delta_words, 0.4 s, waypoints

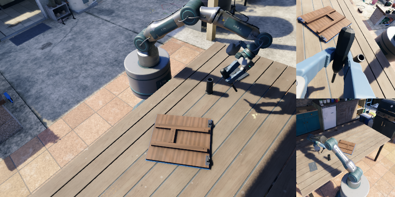R 294 829 891, -68 72 -15, -22 -1 98, 29. Base. Camera 1770, -11 72 69, 99 15 0

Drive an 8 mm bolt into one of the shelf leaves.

R left 69 up 14 near 153 tipnear 4 ccw 12 tipleft 10 close 29
